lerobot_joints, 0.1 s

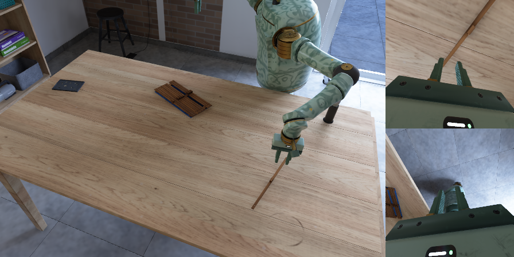R joints 127 60 -91 104 155 -133 -59, 490 -320 267, 1 0 -100, -45 -89 0, 27. L joints 95 120 -99 92 120 -87 -112, 205 687 51, 0 -1 -100, 96 -30 0, 30. Torso joints 206. Base. Camera 605 1449 948, -4 -73 -68, -100 5 1
{"right_j1.pos": 127.1, "right_j2.pos": 60.2, "right_j3.pos": -90.8, "right_j4.pos": 103.8, "right_j5.pos": 154.9, "right_j6.pos": -133.2, "right_j7.pos": -58.6, "right_grip.pos": 24, "left_j1.pos": 95.4, "left_j2.pos": 120.3, "left_j3.pos": -98.6, "left_j4.pos": 91.5, "left_j5.pos": 120.2, "left_j6.pos": -87.4, "left_j7.pos": -111.6, "left_grip.pos": 27, "t1.pos": 205.5, "forward.pos": 0.0, "left.pos": 0.0, "turn_left.pos": 0.0}

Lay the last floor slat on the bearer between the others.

{"right_j1.pos": 127.0, "right_j2.pos": 60.3, "right_j3.pos": -90.7, "right_j4.pos": 103.8, "right_j5.pos": 154.8, "right_j6.pos": -133.0, "right_j7.pos": -58.8, "right_grip.pos": 24, "left_j1.pos": 93.1, "left_j2.pos": 118.4, "left_j3.pos": -96.9, "left_j4.pos": 89.3, "left_j5.pos": 121.2, "left_j6.pos": -86.9, "left_j7.pos": -103.1, "left_grip.pos": 27, "t1.pos": 205.6, "forward.pos": 0.0, "left.pos": 0.0, "turn_left.pos": 0.0}
